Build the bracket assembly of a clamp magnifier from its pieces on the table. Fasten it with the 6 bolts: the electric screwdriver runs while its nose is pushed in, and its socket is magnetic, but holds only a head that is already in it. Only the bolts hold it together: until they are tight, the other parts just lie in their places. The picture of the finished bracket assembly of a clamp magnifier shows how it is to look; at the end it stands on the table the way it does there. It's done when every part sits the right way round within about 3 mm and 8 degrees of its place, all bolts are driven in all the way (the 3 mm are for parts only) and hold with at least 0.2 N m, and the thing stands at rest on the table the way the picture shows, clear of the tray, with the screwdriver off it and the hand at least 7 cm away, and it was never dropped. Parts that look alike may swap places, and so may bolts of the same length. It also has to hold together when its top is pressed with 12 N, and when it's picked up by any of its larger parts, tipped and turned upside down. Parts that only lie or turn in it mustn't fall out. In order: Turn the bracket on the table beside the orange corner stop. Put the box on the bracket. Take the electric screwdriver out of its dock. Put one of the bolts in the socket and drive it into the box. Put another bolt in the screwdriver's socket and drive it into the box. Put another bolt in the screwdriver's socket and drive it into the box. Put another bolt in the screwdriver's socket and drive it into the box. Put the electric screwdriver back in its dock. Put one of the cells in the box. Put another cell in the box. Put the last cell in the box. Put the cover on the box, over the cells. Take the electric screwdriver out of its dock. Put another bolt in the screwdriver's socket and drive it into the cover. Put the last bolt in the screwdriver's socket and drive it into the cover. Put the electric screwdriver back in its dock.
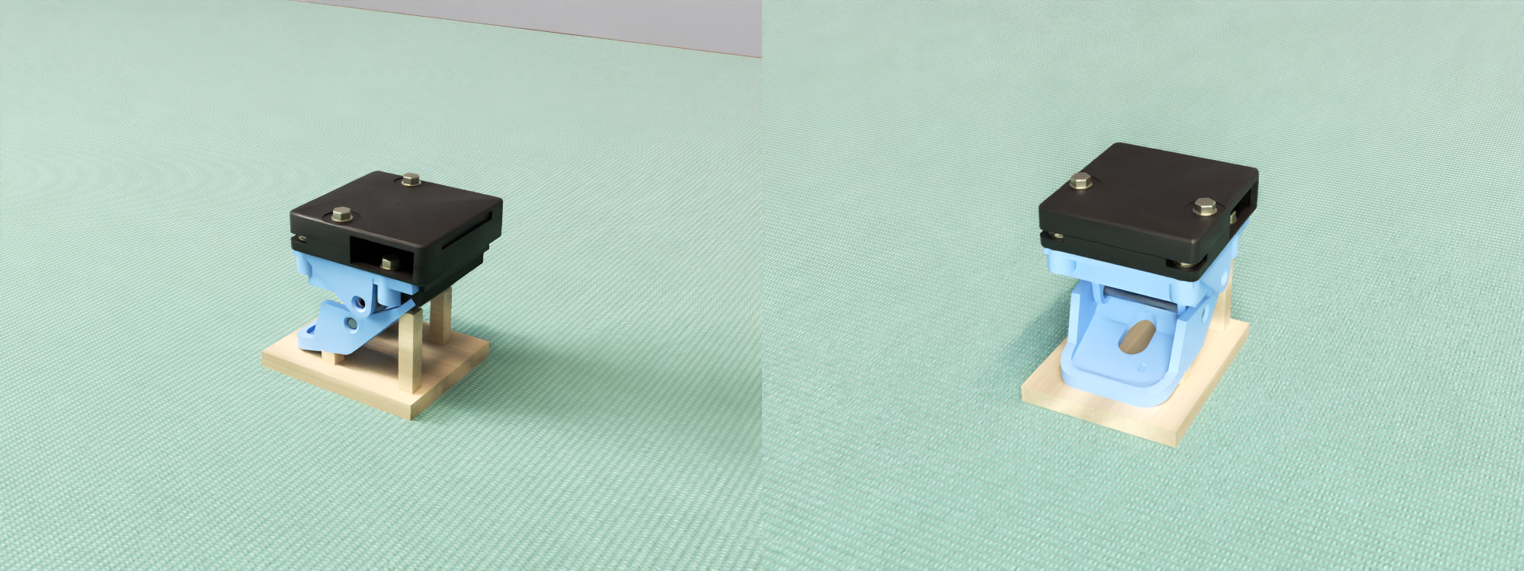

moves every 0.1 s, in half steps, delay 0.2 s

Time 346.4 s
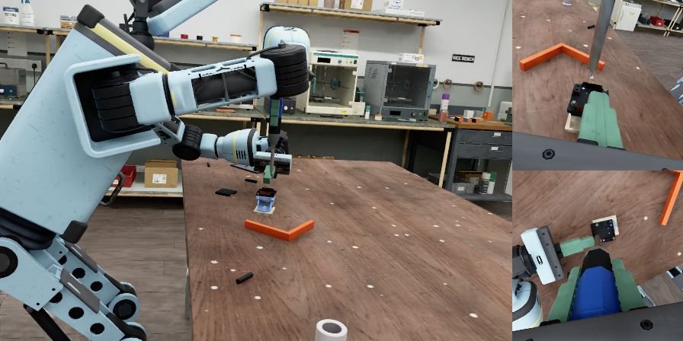C513 R516542570500600500482500402033e514503494 L513584574482532407402500519000e448572639

R503514480 L496512482516500497500
R501518492 L499514491507500498500
R501520498 L499514497
R500522500 L499516497
R499522502 L500516500
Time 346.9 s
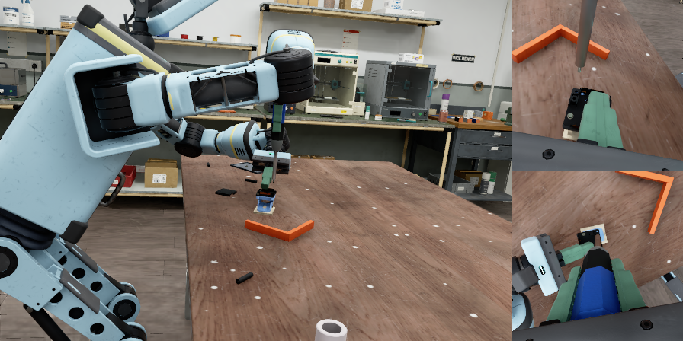C513 R517546562500600499482499402033e516506486 L512587568483549415402499519000e449570639

R499520502 L500516500
R499516502 L500514500
R500510500 L500516500
R500506500 L497518501
R502502501
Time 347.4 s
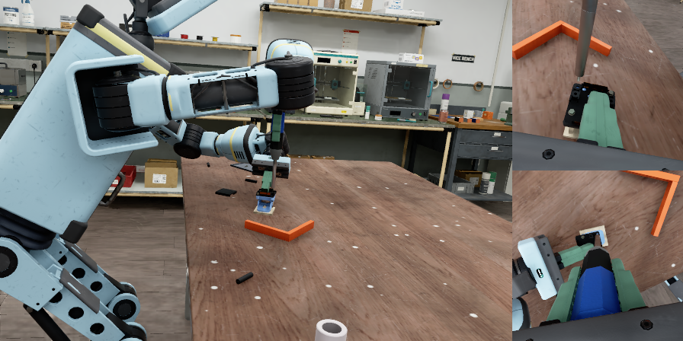C513 R517552562500600499482499402033e517509486 L512590567483548414402500519000e449571639

L497518501
hold
hold
hold
hold
hold
